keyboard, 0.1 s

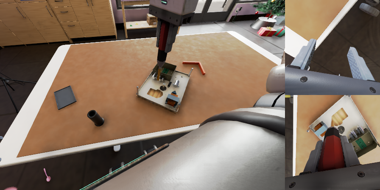R 69 165 317, 0 100 0, -59 0 80, 31. L -426 320 39, 0 100 0, 60 0 -80, 60. Base. Head -25 54. Camera 1252, 0 81 59, 100 0 0

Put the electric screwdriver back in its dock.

R> a2 f1 w1 x31 L> f1 s1 B -6 0 3.1
